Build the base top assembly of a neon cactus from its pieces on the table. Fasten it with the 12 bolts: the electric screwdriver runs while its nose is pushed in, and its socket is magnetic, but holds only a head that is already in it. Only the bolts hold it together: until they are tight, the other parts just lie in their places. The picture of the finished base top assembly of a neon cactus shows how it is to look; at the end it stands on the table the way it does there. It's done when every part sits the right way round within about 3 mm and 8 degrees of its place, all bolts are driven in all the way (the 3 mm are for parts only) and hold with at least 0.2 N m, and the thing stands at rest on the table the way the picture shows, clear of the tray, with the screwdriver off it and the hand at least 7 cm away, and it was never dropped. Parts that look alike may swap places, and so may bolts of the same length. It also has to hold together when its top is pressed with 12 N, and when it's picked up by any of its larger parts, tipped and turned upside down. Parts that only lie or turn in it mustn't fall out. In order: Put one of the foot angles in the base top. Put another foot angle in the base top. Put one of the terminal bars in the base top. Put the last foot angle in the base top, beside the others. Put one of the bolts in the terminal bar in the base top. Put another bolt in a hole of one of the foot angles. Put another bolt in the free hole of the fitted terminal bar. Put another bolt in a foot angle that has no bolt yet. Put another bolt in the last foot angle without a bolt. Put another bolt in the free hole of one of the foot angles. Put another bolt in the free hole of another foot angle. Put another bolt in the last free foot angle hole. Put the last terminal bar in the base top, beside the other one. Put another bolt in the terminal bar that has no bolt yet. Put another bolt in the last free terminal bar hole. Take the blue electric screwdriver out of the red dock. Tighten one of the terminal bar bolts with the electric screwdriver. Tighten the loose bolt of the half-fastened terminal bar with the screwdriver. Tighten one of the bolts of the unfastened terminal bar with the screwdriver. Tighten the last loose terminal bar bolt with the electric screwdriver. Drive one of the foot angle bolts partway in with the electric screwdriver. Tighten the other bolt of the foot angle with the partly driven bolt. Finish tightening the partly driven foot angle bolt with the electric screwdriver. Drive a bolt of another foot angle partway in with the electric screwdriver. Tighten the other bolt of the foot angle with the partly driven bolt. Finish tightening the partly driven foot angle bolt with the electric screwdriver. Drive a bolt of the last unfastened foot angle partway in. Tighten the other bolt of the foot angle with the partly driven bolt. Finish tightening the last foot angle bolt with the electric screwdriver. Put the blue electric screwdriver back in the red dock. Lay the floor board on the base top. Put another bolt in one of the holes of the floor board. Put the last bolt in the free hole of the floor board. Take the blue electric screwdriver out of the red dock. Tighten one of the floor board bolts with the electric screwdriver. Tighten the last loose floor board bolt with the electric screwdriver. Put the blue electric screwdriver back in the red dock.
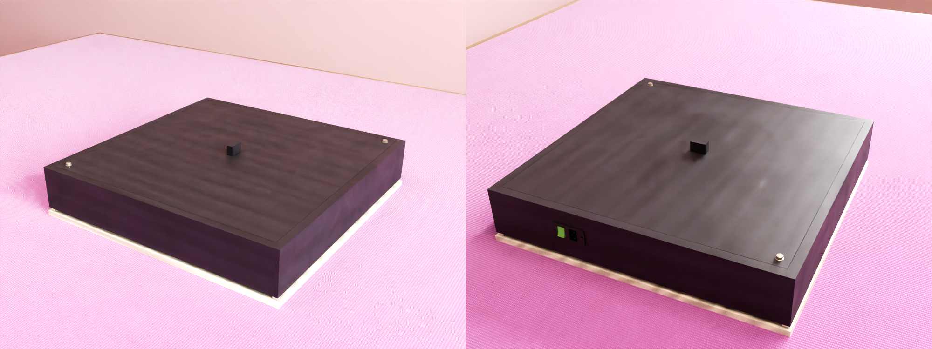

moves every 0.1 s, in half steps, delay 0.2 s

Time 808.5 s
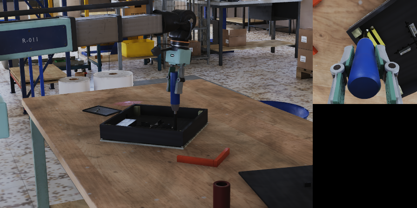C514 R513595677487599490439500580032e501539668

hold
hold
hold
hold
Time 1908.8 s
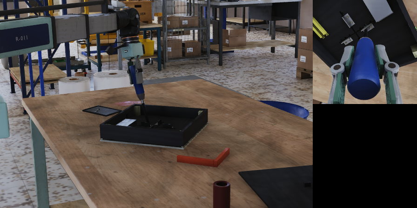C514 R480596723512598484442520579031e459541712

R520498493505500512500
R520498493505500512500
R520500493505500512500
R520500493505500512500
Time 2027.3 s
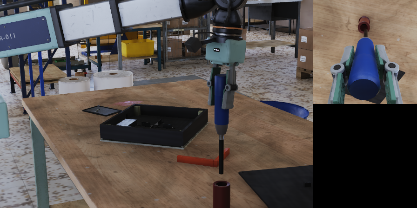C514 R534569526491599493440500580031e515516537

hold
hold
hold
hold
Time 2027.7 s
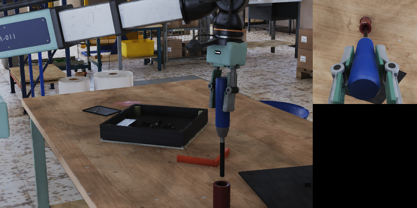C514 R534570525491599492440500580031e516517536

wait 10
R498504499
R496512500498500499500
R497518498
R498520499
R500522500
R500524500
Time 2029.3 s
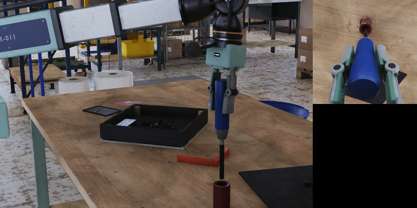C514 R534571525491599492440501580031e515519537

R500528500
R500534500
R500546500
R500556500
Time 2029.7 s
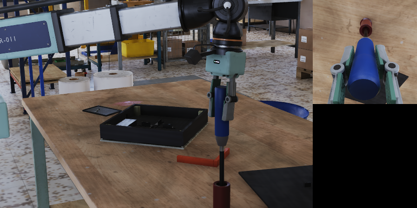C514 R534575525491599492440501580031e515522537

R499564502
R500570500
R499572502
R500568500
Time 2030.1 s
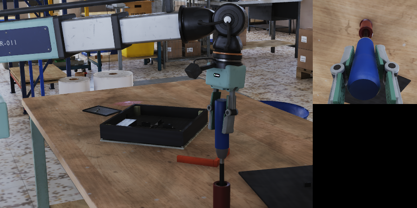C514 R534583525491599492440501580031e515529537

R500558500
R500546500
R500534500
R500524500
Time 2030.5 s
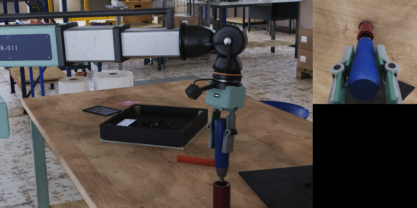C514 R534594525491599492440501580031e515538537

R500518500
R500512500
R500508500
R499506502
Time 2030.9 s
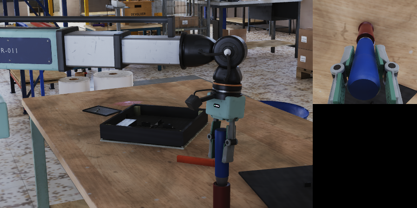C514 R534599525491599492440501580031e515542537

hold
R500502500
hold
hold
